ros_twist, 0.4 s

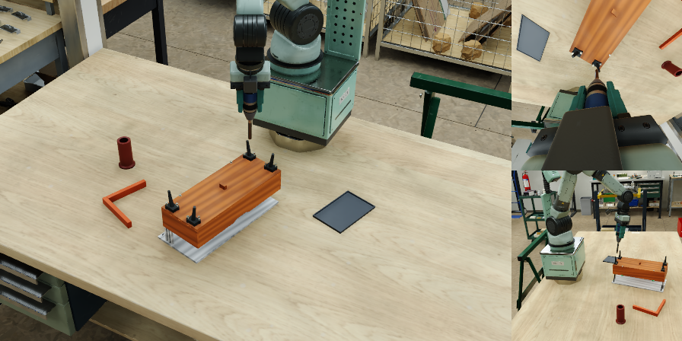R 347 11 300, -14 -8 -99, 50 -87 0, 37. Camera 1664 733 1239, -70 -38 -61, -47 88 0

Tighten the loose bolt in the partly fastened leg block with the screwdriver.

twist: {linear: {x: -0.059, y: -0.001, z: -0.046}, angular: {x: 0.18, y: -0.30, z: 0.01}}
gripper: {position: 0.027}
